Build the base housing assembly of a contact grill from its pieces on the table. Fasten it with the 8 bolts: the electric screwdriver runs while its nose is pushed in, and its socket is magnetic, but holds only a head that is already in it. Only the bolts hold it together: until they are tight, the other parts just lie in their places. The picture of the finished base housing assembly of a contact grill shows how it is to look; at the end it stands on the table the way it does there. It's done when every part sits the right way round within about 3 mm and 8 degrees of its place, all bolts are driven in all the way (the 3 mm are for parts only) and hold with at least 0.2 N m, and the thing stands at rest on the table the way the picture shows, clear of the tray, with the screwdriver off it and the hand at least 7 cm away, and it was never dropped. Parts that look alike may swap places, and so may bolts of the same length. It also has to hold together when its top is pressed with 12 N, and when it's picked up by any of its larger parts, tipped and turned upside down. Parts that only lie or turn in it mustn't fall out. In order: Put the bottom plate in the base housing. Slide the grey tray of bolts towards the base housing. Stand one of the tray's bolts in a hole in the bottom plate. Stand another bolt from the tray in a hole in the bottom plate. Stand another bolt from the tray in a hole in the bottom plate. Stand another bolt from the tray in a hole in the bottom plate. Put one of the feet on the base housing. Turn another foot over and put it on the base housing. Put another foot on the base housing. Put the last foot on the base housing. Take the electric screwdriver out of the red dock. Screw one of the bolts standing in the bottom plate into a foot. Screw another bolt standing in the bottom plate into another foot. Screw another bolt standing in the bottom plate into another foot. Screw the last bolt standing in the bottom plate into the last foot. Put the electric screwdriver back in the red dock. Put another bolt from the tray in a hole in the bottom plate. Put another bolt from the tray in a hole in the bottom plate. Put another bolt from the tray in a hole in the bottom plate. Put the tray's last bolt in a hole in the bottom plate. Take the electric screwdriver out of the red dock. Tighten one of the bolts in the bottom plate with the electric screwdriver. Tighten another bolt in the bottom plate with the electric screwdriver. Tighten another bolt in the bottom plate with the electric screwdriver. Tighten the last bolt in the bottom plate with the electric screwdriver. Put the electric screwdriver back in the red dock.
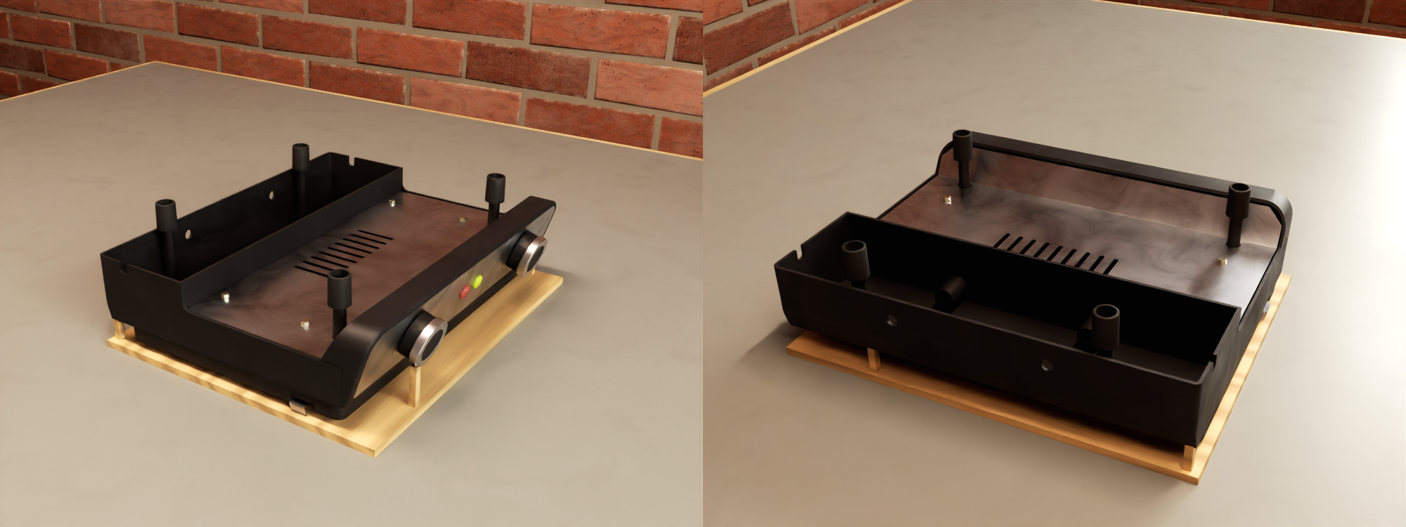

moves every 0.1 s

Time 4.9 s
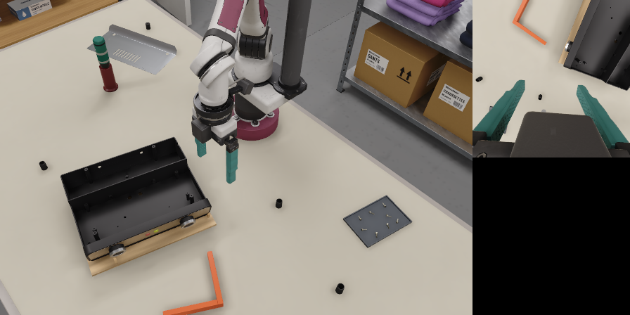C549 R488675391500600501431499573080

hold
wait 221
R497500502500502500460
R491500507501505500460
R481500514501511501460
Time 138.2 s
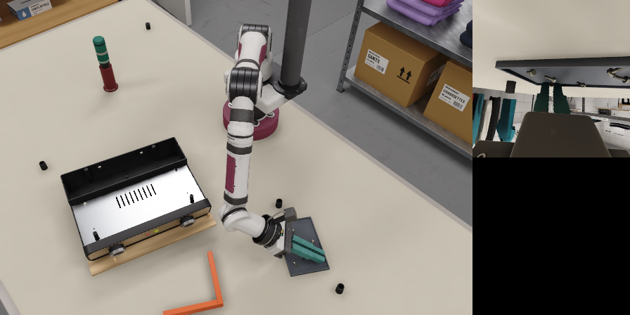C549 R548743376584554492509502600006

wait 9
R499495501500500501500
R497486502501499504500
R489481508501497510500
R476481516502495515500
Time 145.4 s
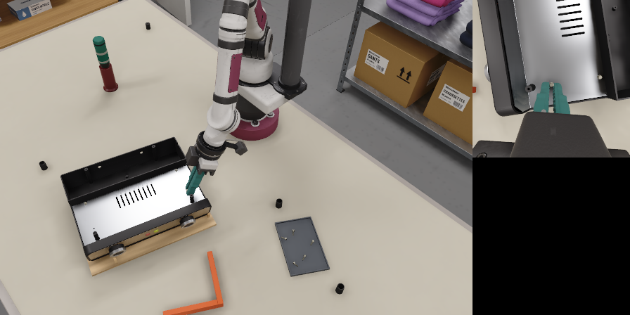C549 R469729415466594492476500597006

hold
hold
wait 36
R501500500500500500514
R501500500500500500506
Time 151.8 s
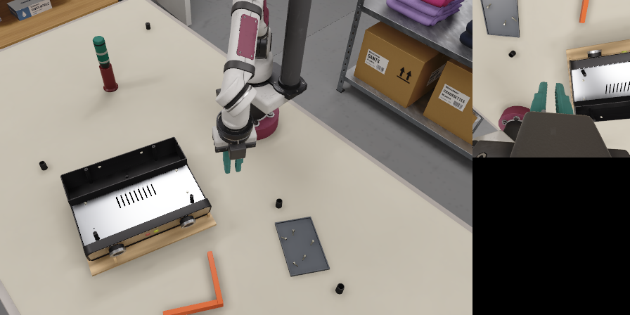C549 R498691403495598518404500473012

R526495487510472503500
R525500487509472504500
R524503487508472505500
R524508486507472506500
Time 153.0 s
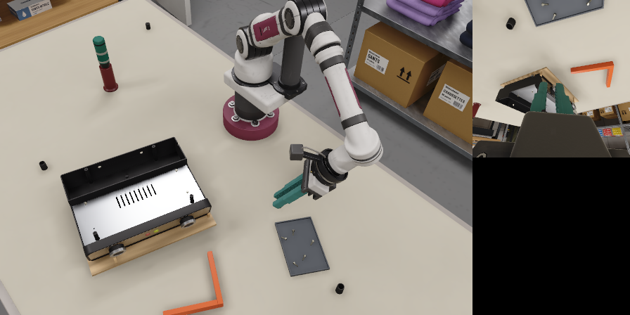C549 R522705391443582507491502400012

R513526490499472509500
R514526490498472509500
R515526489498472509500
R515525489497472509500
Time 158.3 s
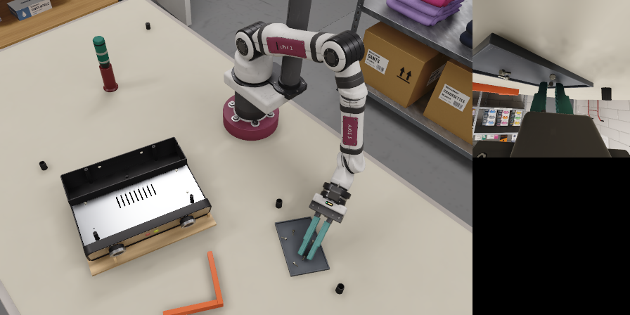C549 R539742380456554428586502449012

R500500500500500500488
R500500500
hold
hold
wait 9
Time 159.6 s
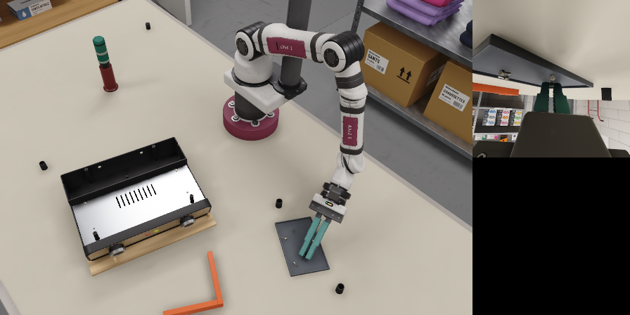C549 R539743380456554428586502449006

R499498500
R498491501501503499500
R495484501503507498500
R487477501506512496500
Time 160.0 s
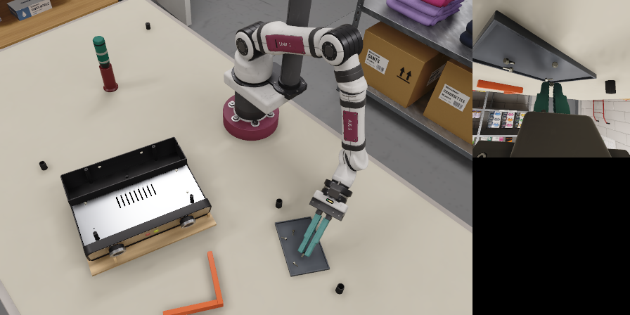C549 R537738380453557433583501444006

R476474501508516494500
R465473501509519493500
R458473501509520492500
R454472501508521491500
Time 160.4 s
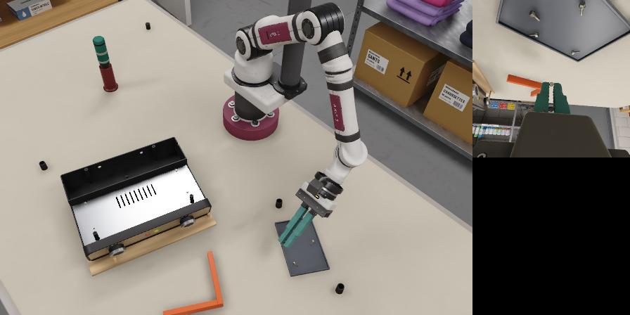C549 R523727380446570454566501425006

R452472501507522490500
R451473501507522490500
R450475502506523489500
R449479503505523488500
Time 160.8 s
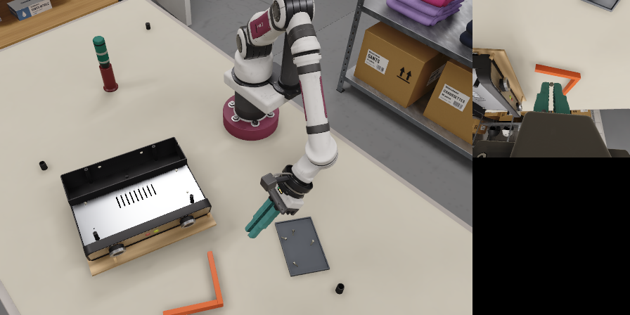C549 R504716380448582478539500408006

R447483504505522488500
R446488504504521488500
R446492504502522489500
R446496505501522489500
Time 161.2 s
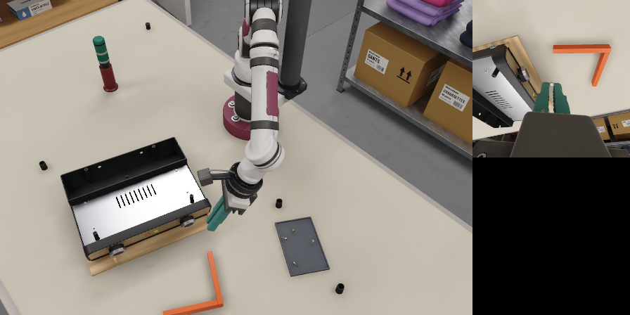C549 R482711381460591496510500400006

R447499505500521488500
R446502506499521488500
R446505506498521489500
R447507507497521489500
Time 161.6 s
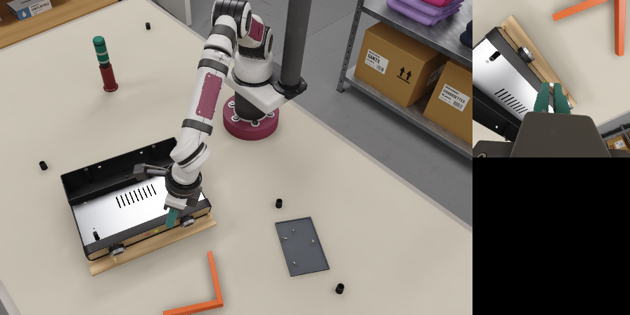C549 R460712383477597504480500402006

R448507507496521489500
R447507508496521489500
R448507507495521489500
R448509508493521490500
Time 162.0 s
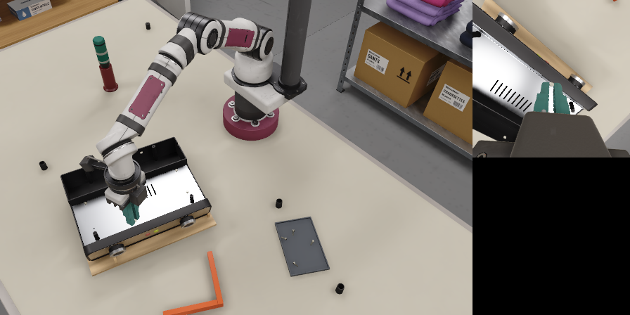C549 R439714386496600502451500413006

R449510509492521491500
R451509510492520491500
R454509510493519492500
R464512507494515495500
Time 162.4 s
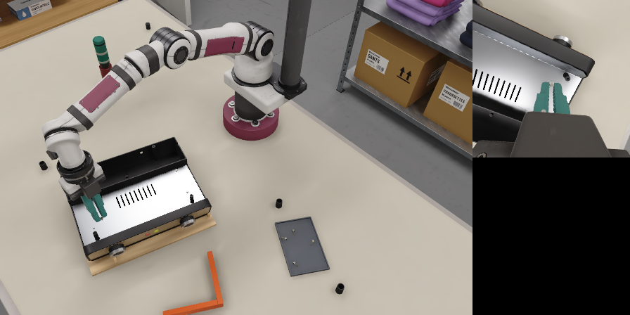C549 R420718390508599492429500429006

R475515504495511497500
R486516501
R493515500499502500500
R498509500
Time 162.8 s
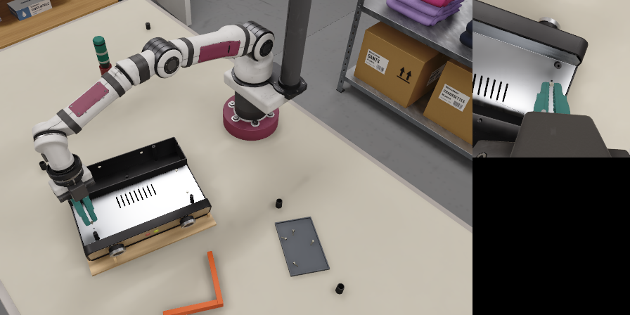C549 R414724390509599488425499434006

R500504500
R500500500500500500500
hold
R500500500
hold
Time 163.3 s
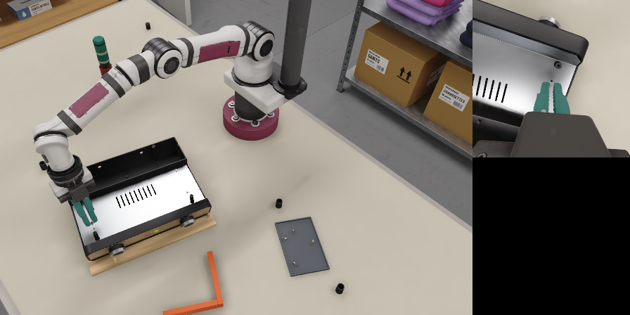C549 R414724390509599488425499434006

hold
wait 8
R500502500
R499504500499500501500
R499506500499500502500
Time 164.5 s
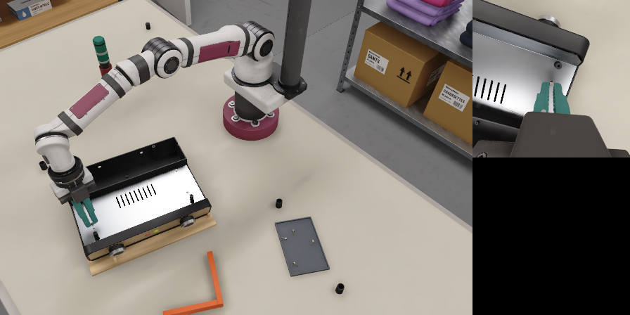C549 R414725390508599487425497434006

R499506500499499502500
R500506500
R500505500500500501500
R500503500
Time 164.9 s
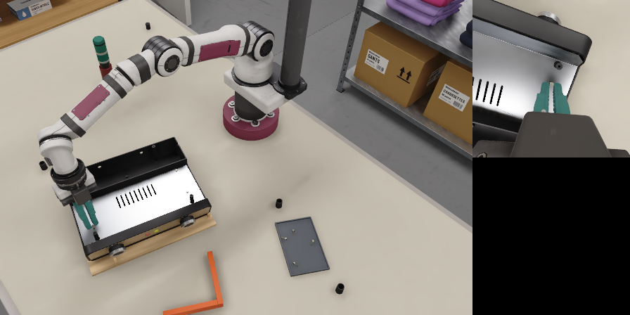C549 R414728390506599486425496434006

R500501499
R501502500
R502502501
R501502500
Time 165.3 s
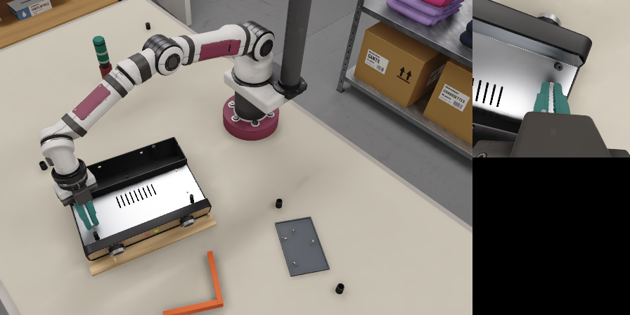C549 R415728390506599486425495434006

R500501499
R500501499
R501500500
R501500500499500499500
